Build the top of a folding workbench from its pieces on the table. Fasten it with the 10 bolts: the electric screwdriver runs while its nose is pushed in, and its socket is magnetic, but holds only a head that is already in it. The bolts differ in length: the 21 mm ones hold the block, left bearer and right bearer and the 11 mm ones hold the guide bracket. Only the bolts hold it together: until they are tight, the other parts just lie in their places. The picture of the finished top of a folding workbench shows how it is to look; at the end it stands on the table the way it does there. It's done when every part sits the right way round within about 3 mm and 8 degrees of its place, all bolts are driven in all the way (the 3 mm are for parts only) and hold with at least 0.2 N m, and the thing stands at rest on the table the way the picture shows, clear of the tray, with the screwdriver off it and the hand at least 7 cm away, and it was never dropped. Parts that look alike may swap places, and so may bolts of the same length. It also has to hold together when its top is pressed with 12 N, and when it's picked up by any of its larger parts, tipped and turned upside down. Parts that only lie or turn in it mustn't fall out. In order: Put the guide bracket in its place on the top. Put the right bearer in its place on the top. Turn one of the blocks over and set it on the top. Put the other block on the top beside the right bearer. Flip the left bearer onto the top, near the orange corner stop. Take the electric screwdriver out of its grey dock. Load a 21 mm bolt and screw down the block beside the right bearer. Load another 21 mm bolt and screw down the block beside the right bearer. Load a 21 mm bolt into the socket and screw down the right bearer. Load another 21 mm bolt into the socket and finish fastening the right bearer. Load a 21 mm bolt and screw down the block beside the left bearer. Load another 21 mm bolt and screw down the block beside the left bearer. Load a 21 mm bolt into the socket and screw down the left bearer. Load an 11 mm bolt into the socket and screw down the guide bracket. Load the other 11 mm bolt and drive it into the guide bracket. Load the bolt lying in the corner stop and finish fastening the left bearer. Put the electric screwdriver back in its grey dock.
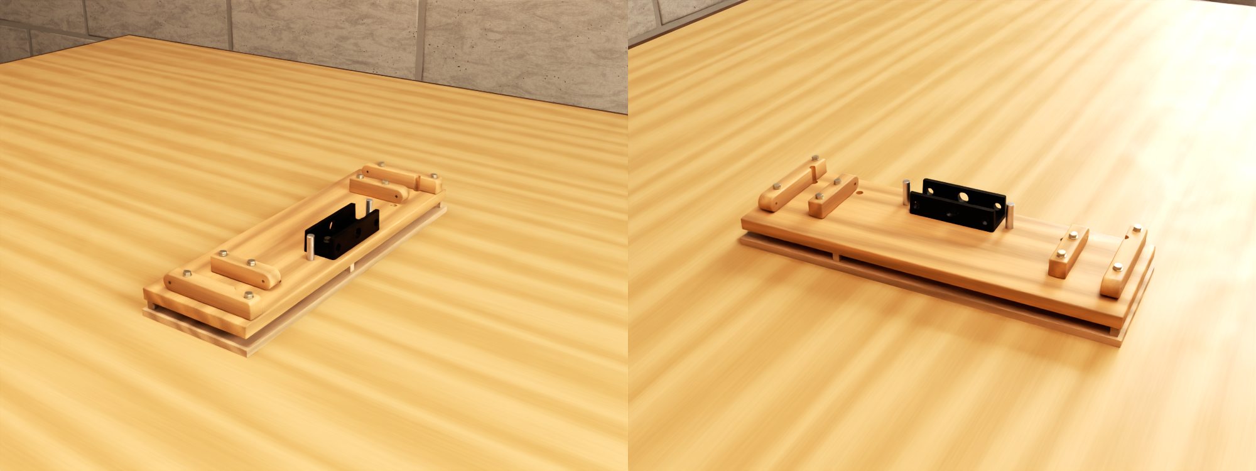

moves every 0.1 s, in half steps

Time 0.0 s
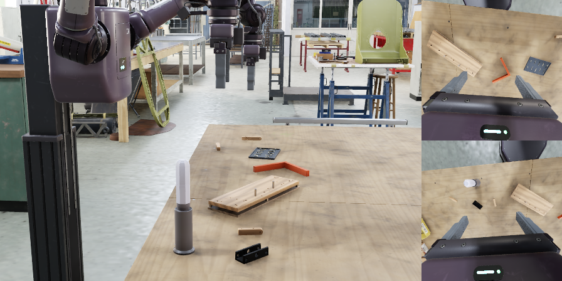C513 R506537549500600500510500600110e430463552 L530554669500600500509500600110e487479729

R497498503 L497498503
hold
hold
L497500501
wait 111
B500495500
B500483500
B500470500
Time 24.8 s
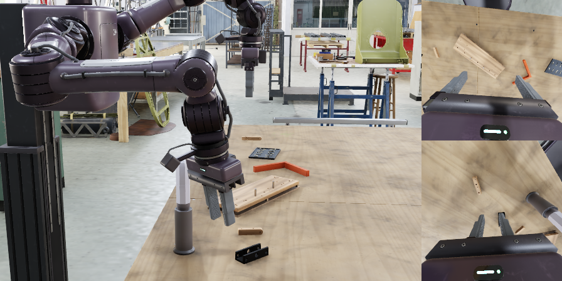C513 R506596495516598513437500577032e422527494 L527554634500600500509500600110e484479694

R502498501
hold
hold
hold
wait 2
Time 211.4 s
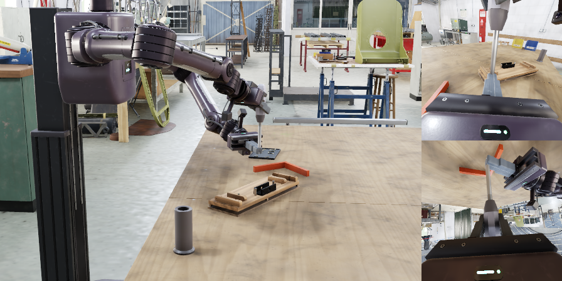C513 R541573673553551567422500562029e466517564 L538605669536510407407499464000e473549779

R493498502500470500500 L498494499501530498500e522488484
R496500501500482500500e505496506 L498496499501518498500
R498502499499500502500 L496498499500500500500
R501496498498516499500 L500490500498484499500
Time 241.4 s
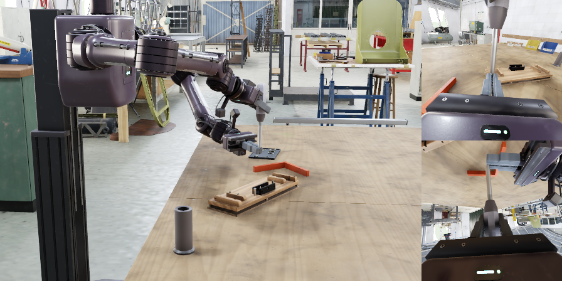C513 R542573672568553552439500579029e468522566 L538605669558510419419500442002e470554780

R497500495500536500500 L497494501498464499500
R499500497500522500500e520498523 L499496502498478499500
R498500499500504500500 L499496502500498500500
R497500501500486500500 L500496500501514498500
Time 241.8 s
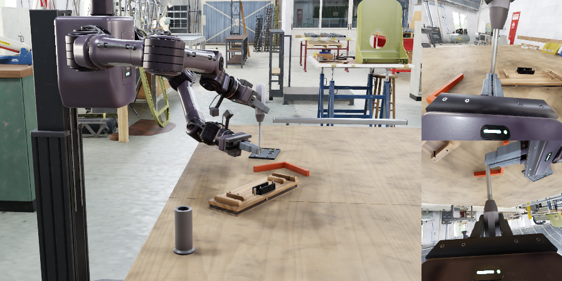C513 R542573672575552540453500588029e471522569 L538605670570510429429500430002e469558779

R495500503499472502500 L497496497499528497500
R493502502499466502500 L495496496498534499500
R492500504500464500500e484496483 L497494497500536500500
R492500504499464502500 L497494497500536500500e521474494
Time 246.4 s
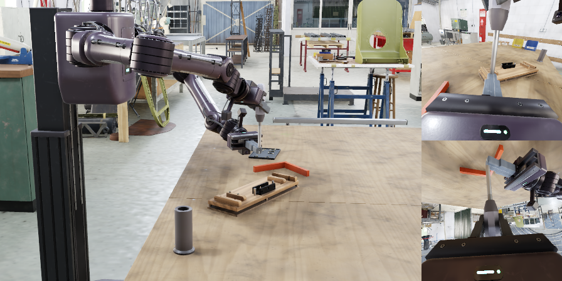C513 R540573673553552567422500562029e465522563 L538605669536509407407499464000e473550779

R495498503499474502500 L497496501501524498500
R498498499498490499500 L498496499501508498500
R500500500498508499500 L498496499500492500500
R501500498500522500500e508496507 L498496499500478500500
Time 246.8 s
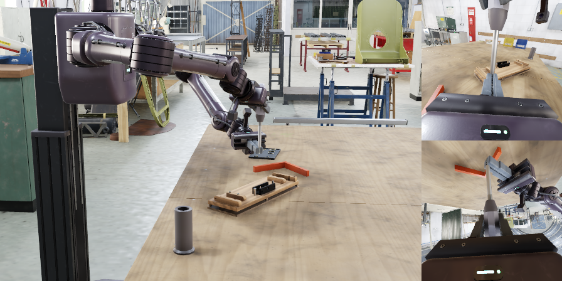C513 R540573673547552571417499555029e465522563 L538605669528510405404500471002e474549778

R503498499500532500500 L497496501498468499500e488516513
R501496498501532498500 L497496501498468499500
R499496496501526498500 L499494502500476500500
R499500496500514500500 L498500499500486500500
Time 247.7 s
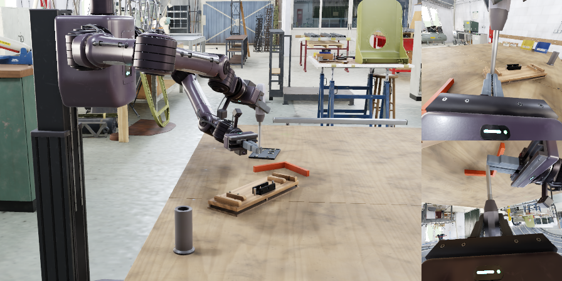C513 R541573673563552558432500573029e466521564 L538605669550510414414499450002e471552781

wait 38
L498498499500500500514
L498498499500500500511
hold
hold
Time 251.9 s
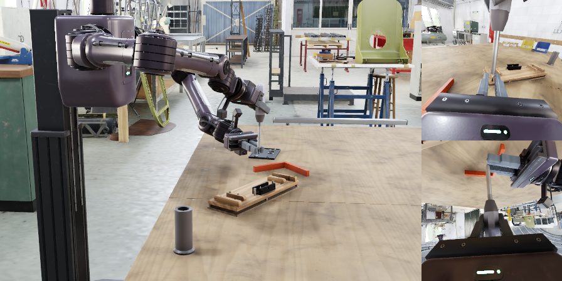C513 R541573672562553558432500573029e466521564 L538605669550510414414499450014e471552781

hold
hold
L494498505
L488496517
R497496495 L484496533502500501500
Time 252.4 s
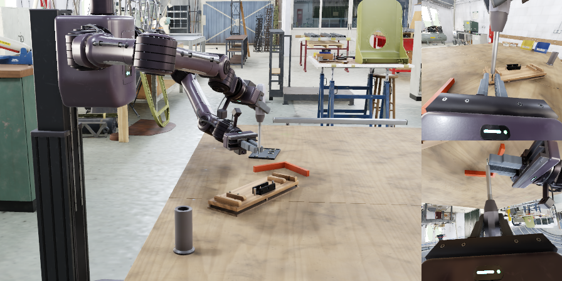C513 R541573672562553558432500573029e466521564 L537605671550510414414499450013e470551782

R500494485 L485500554506500508500
R501494471 L495502572510498516500
R490496451 L506504581518496531500
R478498435 L514508584526494544500
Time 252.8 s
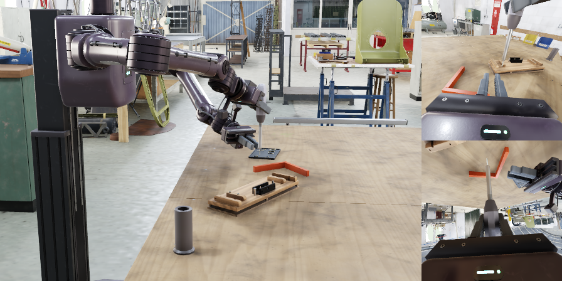C513 R541572666562553558432500573029e462521560 L536606686549524416415492448013e463542791

R468500419 L520510584531490549500
R461502409e418500447 L521512582533488550500
R459502408 L520512584535486550500
R461500410501498498500 L520510586535482549500
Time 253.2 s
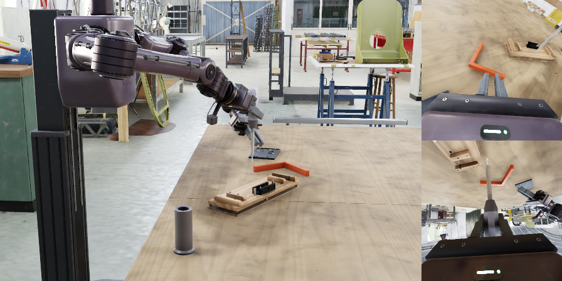C513 R533573647562552558432500573029e443522549 L541608705540560431427476436013e460532795

R459502410 L522510586538478547500e537468482
R458502412500498500500 L521510582538478545500
R460504412 L523512580539476543500
R463506411500498500500 L523516580541474542500
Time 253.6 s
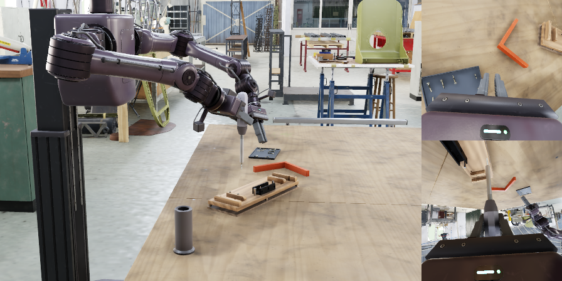C513 R524574627562552559431500573029e420522543 L547611724524588458449475418013e469526790

R463502411 L523514580543474538500
R462502413500498500500e420508502 L523516582542472534500
R461504417 L522520578537476528500e570488423
R463504424 L520526571531482522500
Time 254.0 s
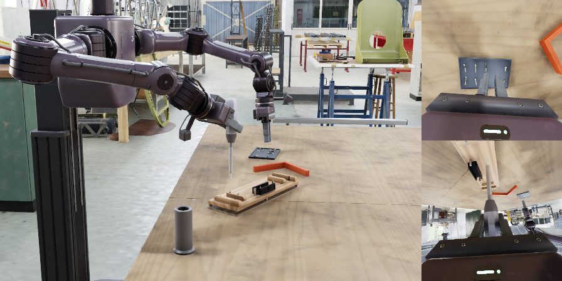C513 R515575608561552559430500572029e401523544 L552615742505599490471492405013e483523777

R469506438 L517528553520490510500
R474510454 L507536531510496503500
R483514474 L502534515504498501500
R490518486 L500524506
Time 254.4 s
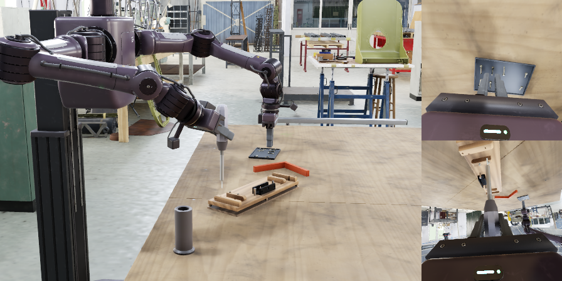C513 R510578597561552560430500572029e392523546 L554622750500600500477499403013e488525770

R496516492 L500512500
R499510497
R497504501
hold
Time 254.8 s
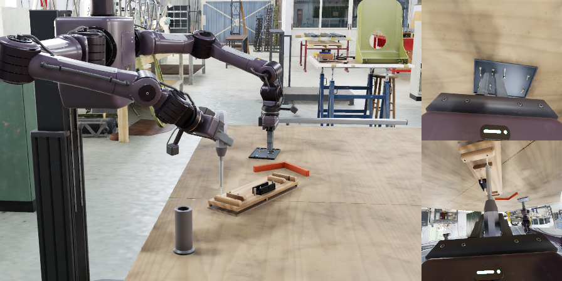C513 R509581596561552560430500572029e393523546 L555623750500600500477500403013e489526769

hold
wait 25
L497500501
R500500500 L498506499500504500500
R501502498 L499512497500508500500
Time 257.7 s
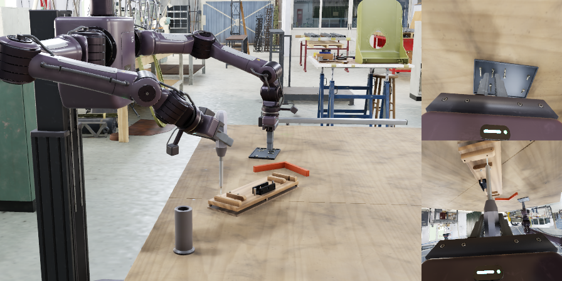C513 R509581596561552559430500572029e393523546 L555624750500600500476500403013e489526769

R500504500 L499512497
R497504501 L498510499500502500494
R497504501
R497502501
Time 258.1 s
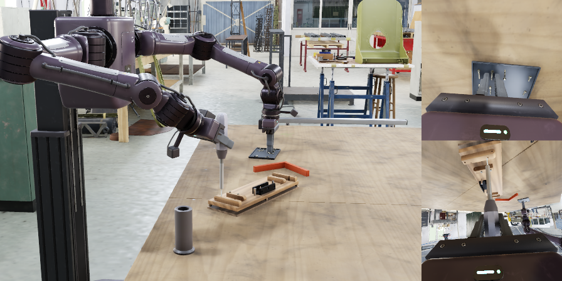C513 R510583596561552560430500572029e394523545 L555626750499600500473500404013e489527768

R497500501
hold
R498500499
hold
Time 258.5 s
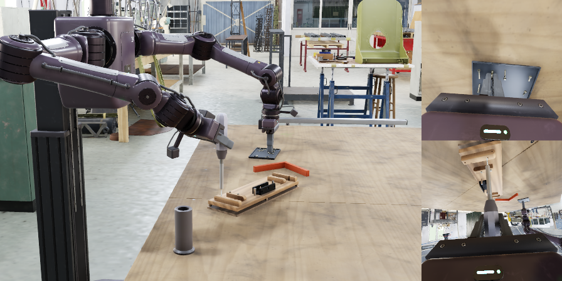C513 R510583596561552560430500572029e394523545 L555626750500600500473500404004e489527768

hold
hold
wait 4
R497498503 L500502500
R494494505 L505502497
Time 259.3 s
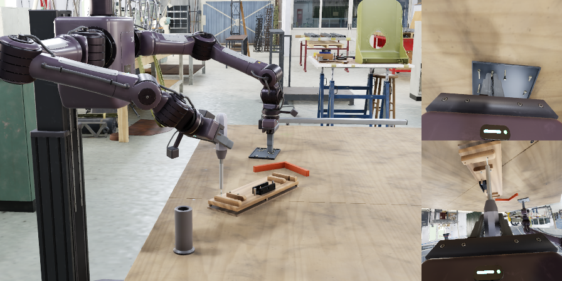C513 R509583596561552559430500572029e394523545 L555626750499600500473500404004e489527768

L508502496
L507502498
L506502500
L504502501501500498495
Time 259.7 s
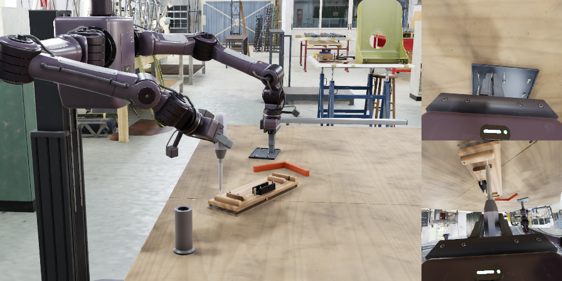C513 R509582596561552559430500572029e393523546 L556626749499600500473500404003e491528766

hold
hold
R497498501
hold
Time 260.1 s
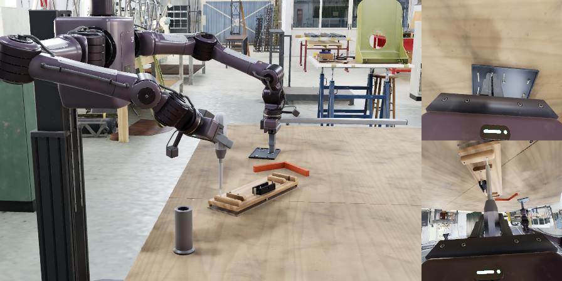C513 R509582596561552559430500572029e393523546 L557626749500600500473500404002e490527766

R497500501
hold
R499500502
hold
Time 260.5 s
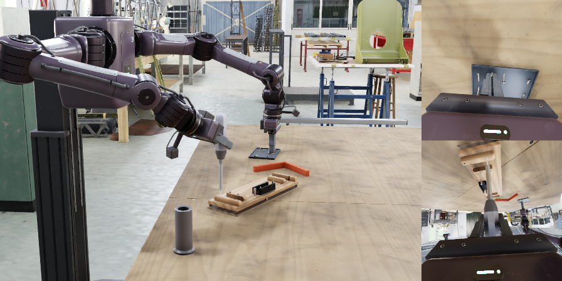C513 R509583596561552560430500572029e393523546 L557626749500600500473500404002e490527766

hold
R498498499
hold
hold
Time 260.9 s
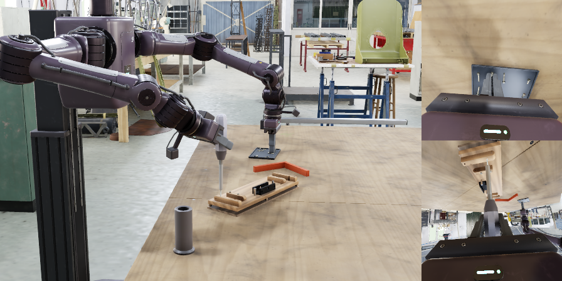C513 R509583596561552560430500572029e393523545 L557626749500600500473500404002e490527766

hold
R499500502
R499506502
R497510501
R497508501
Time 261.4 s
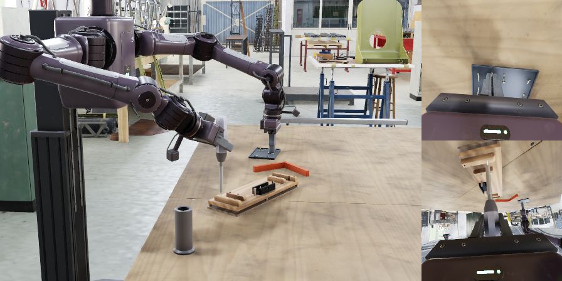C513 R509585596561552560430500572029e394523545 L557626749500600500473500404002e490527766

R497506501
R497504501
hold
hold
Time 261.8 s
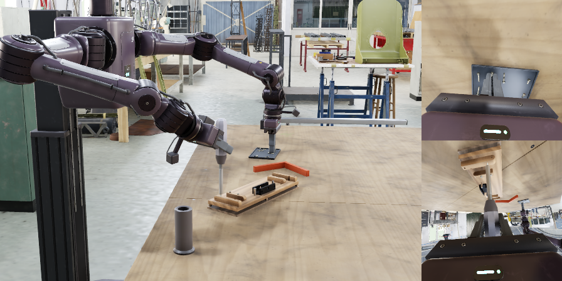C513 R509586596561552560430500572029e395523545 L557626749500600500473500404002e490527766

hold
hold
hold
R497498501
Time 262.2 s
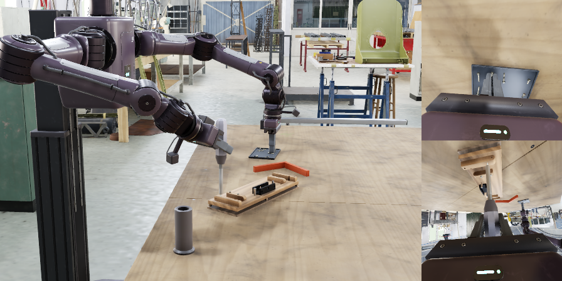C513 R509586596561552560430500572029e395523545 L557626749500600500473500404002e490527766

hold
hold
hold
hold
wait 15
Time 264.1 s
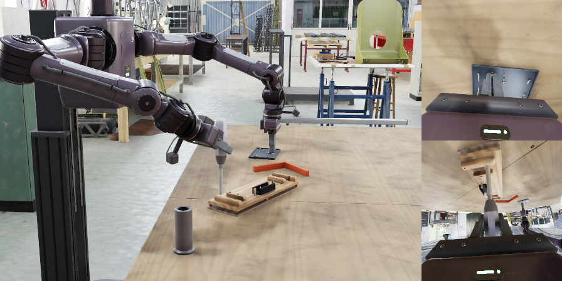C513 R509586596561552560430500572029e394523545 L557626749500600500473500404002e490527766

L497498501
R497500501 L497484501
R496504501 L495466494498500499500
R494508500 L491452474491504495500
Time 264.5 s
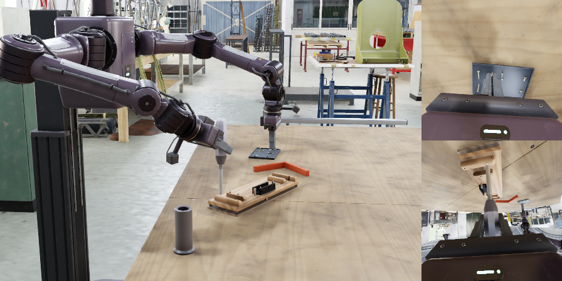C513 R509586596561552560430500572029e394523545 L556621748501600499473499404002e490526767

R494512500 L486452452486508491500
L483462432474516484500
L482472421464522474500
R496508501 L481478419459526469500
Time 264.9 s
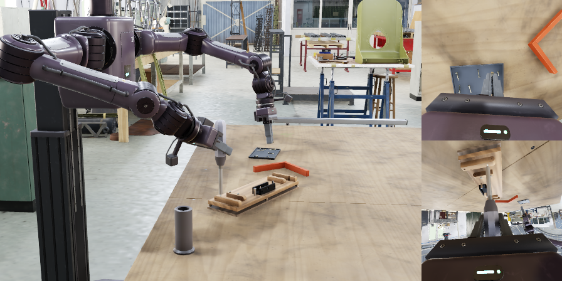C513 R509587596562551560430501572029e394523545 L553614732514596477459484410002e481524779

L481482419458526466500
L482486417459524462500
R496508499499500504500 L482488415462524459500
L482488415463522457500
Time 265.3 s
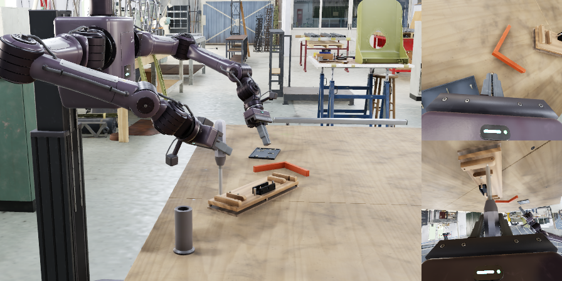C513 R509587596562551560430501571029e394523545 L549611714532578446437475427002e469529790

L482488415462520455500e470526516
R496510499e507502498 L482488415462518453500
L482488415465516451500
L480490414467514452500
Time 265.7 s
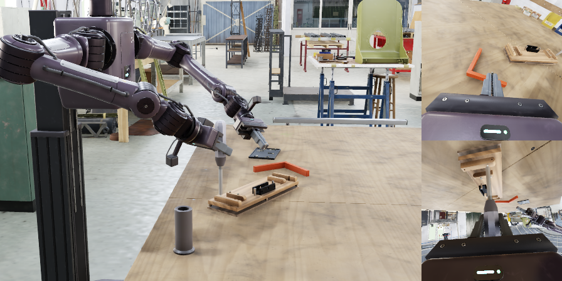C513 R509587596561551560430501571029e395523545 L545608695545546424420482442002e464536792

L480488416467512450500
L479490418470508453500e524556463
R494510498 L479488420476504461500
L481490433485502474500
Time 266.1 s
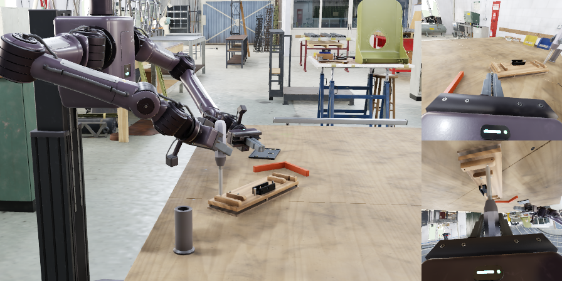C513 R509587596562551560430501571029e395522545 L540606677550515415414497449002e468548785

L482492449490500486500
L486494462496500492500
L491496474499500497500
L496498486
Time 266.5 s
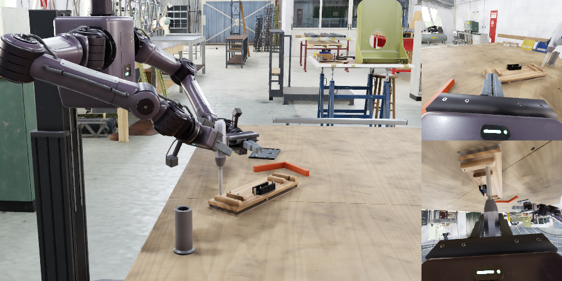C513 R509587596562551560430501571029e395522545 L538605669550510414414500449002e470553781

R496508499
hold
hold
hold
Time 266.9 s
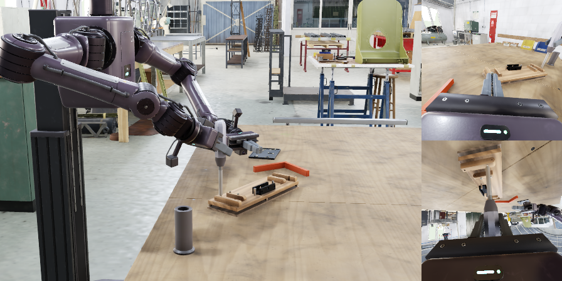C513 R509588596562551560430501571029e395522545 L538605669550510414414499449002e470553781

R496510499
hold
hold
hold
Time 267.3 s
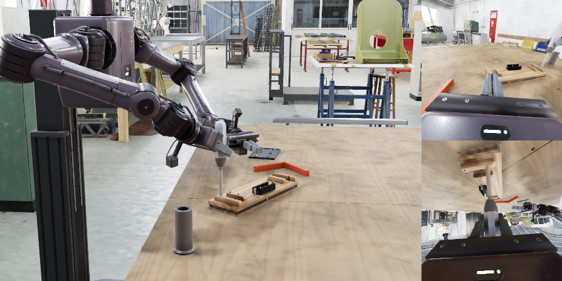C513 R509588596561551560430500571029e395522545 L538605669550510414414500450002e471553781

hold
hold
hold
hold
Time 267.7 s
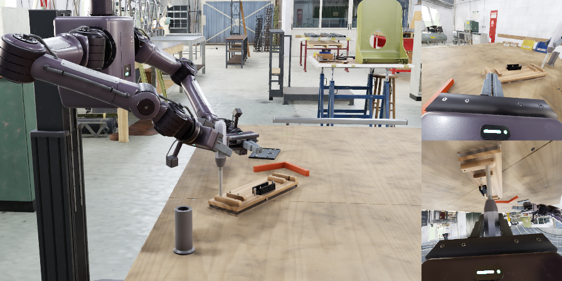C513 R509588596561551560430500571029e395522545 L538605669550510414414500450002e471553781

R494510498
hold
R496508499
hold
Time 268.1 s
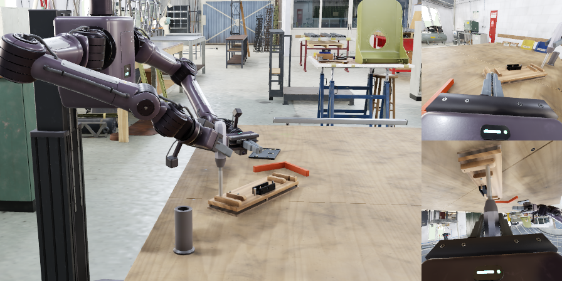C513 R509588596562551560430501571029e395522545 L538605669550510414414500450002e471553781

R496508499
hold
hold
hold
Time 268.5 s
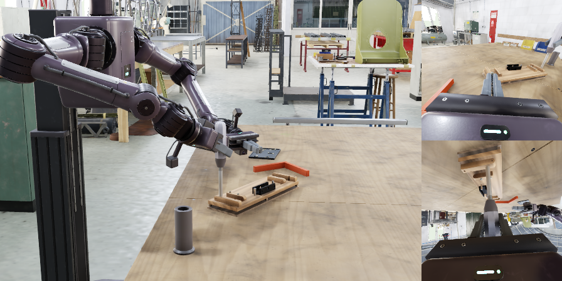C513 R509588596561551560430500571029e395522545 L538605669550510414414500450002e471553781

hold
hold
hold
hold
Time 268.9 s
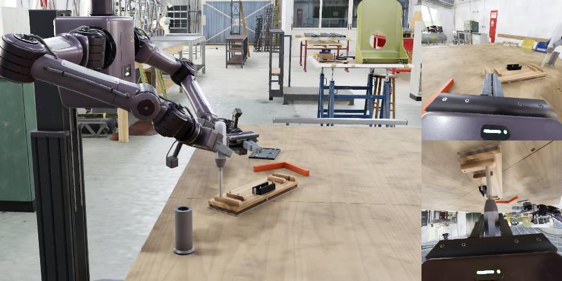C513 R509588596561551560430500571029e395522545 L538605669550510414414499450002e471553781

hold
hold
R496508501
hold
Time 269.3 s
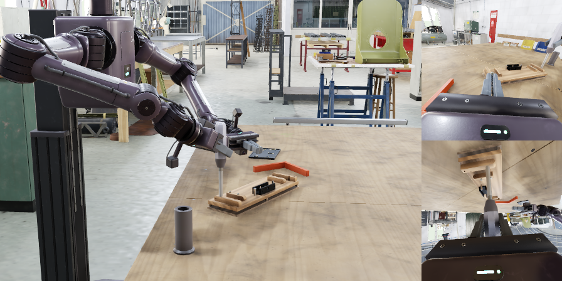C513 R509588596561552560430501571029e396522545 L538605669550510414414500450002e471553781

hold
hold
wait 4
R501502503496500505500
R506500506491500508500
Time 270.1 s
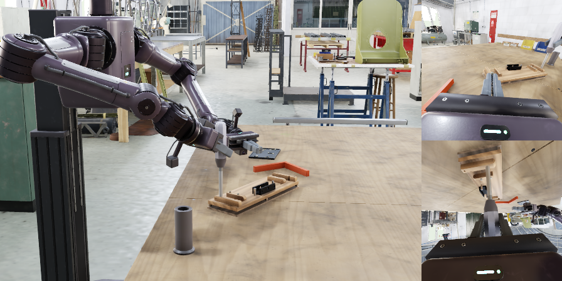C513 R509588597561553559430500571029e396522545 L538605669550510414414500449002e471553781

R510502514486502512500
R513506519481502515500
R516508524478500516500
R516510524476500518500
